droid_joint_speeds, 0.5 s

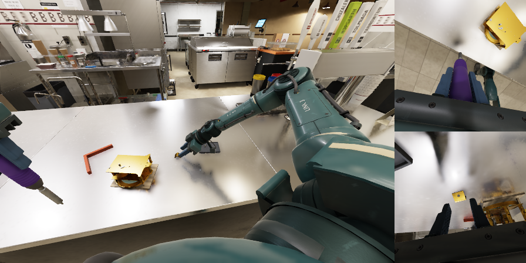R joints 106 52 -146 96 -14 11 100, 524 -243 40, 43 53 -73, -78 63 0, 38. L joints 115 40 -95 97 -69 99 48, 450 172 308, 0 1 -100, -17 -99 0, 30. Torso joints 343. Base. Head -34 38. Camera 101 -48 524, 65 -44 -62, -56 -83 0

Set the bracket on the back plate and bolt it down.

[-0.24, -0.10, 0.21, -0.22, -0.01, 0.16, -0.15, 0.66, 0.00, 0.00, 0.00, 0.00, 0.00, 0.00, 0.00, 0.87, 0.000, 0.000, 0.000, 0.000, 0.00, 0.00]
